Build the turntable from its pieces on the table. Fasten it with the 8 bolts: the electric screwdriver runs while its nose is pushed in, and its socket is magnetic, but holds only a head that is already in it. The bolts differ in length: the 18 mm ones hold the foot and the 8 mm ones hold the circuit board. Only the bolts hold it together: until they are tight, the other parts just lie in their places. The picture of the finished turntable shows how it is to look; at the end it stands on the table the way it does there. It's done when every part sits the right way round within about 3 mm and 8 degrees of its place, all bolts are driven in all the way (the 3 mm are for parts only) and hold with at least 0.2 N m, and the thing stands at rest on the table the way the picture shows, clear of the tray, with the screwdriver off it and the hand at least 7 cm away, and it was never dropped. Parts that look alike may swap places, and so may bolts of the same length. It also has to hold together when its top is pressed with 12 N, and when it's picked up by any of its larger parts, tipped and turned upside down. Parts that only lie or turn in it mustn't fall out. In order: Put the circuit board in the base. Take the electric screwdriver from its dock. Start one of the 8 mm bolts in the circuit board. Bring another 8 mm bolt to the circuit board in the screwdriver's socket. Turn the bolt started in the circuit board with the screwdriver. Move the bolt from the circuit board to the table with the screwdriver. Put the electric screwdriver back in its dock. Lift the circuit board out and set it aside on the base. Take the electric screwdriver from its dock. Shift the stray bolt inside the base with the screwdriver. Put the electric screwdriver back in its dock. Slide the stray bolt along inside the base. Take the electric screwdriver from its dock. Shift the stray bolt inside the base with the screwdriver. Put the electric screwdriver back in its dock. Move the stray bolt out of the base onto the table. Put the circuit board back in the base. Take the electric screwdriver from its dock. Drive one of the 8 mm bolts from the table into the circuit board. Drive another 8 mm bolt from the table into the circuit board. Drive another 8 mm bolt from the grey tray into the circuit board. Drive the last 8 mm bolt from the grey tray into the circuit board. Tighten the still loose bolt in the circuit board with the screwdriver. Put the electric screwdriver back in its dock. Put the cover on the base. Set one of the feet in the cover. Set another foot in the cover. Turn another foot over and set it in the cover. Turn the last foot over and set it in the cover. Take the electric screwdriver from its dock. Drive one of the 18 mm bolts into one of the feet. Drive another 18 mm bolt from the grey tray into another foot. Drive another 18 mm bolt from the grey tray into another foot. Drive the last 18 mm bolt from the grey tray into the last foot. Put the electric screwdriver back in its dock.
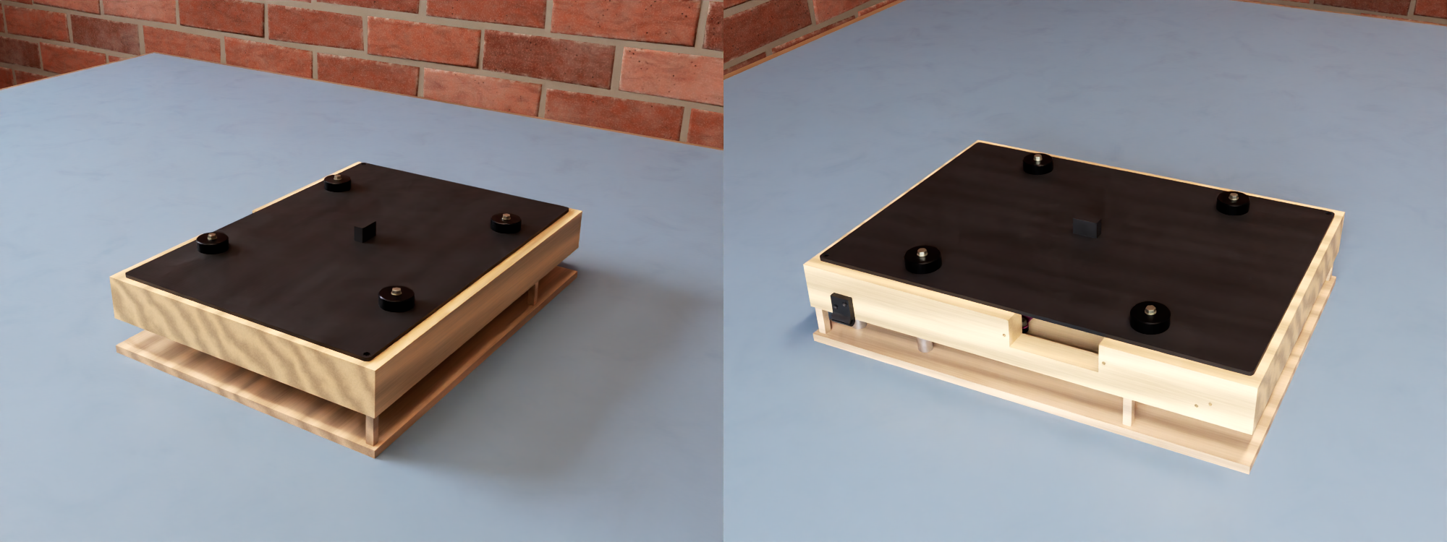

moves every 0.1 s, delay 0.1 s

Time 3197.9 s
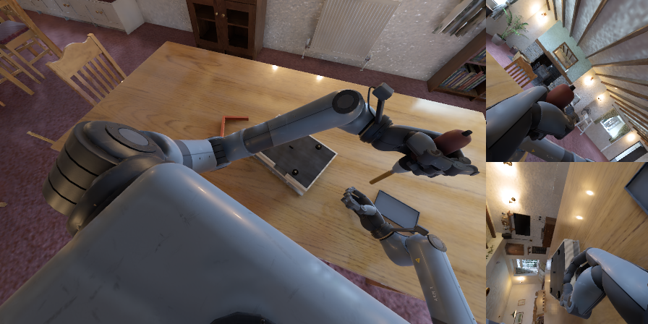C562 R588638292414471542524550583000t518538607i524550609m506545567r487541560e591599177 L590565276510498401401501490000t537442605i524463570m506464570r488468564e478604311 E535562

Li500491485m501492488r500490491
Li500491486m501492489r500490491
Li500491486m501492489r500490491
Li500491486m501492489r500490490
Li500491486m501492488r500490490
Li500491486m501492488r500490490
Li500491486m501492489r500490491
Li500491486m501492489r500490491
Li500491486m501492489r500490491
Li500491486m501492489r500490491
Li500491486m501492489r500490491
Li500491486m501492489r500490491
Li500491485m501492489r500490491
Li500491485m501492489r500490491
Li500491486m501492489r500490491
Li500491486m501492489r500490491
Li500491486m501492488r500490491
Li500491486m501492488r500490491
Li500491486m501492489r500490490
Li500491486m501492489r500490490
Li500491486m501492489r500490491
Li500491486m501492489r500490491
Li500491486m501492488r500490491
L499500500i500491486m501492488r500490491
R499498500500498500500 L499503500i500491486m501492488r500490491
R499497500500496500500 L499508499i500491486m501492489r500490491
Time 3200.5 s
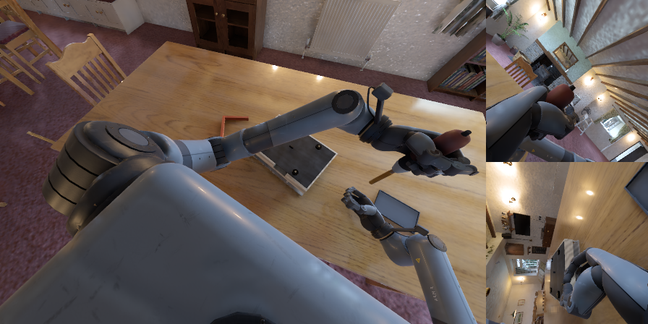C562 R587637292413471541523550584000t518538607i524550609m506545567r487541560e592599178 L590566276510498401401501490000t537442605i524463570m506464570r488468564e478605311 E535562

R500494500500492500500 L500515500i500491486m501492489r500490491
R500492500500488501500 L500521501i500491485m501492489r500490491
R500490501500485501500 L499525500i500491485m501492488r500490490
R500489502500484500500 L498525499i500491486m501492488r500490490
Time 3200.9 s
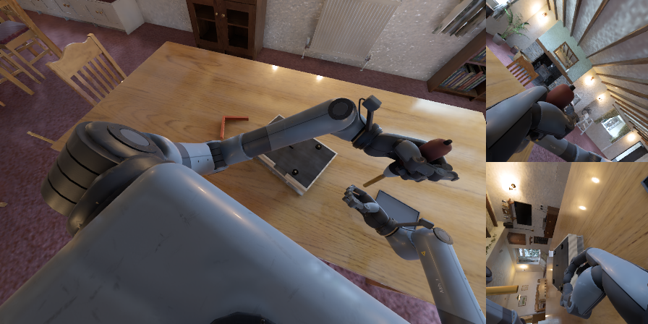C562 R587634291408470526508550586000t518538607i524550609m506545567r487541560e596598183 L590575276510498401401501490000t537442605i524463570m506464570r488468564e476607308 E535562

R500488501501484500500 L498519499i500491486m501492489r500490491
R500489500501486501500 L499511500i500491486m501492489r500490491
R500492500500490500500 L500504500i500491486m501492489r500490491
R500495500500494500500 Li500491486m501492489r500490491
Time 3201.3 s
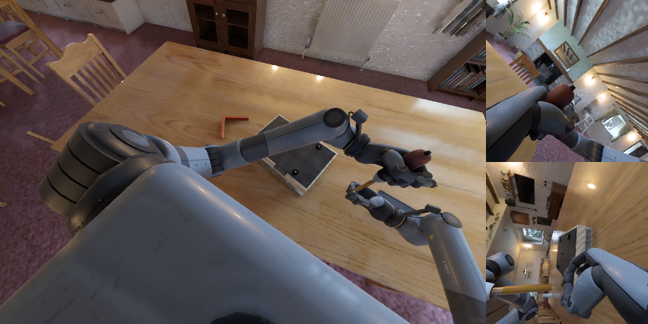C562 R587630291405470507490549586000t518538607i524550609m506545567r487541560e601596191 L589581275510498401401501490000t537442605i524463570m506464570r488468564e474608306 E535562

R499498500500497500500 L500499500i500491486m501492489r500490491
Li500491486m501492489r500490491
Li500491486m501492489r500490491
R500500500 Li500491486m501492489r500490491
Li500491486m501492489r500490491
Li500491486m501492489r500490491
Li500491486m501492489r500490491
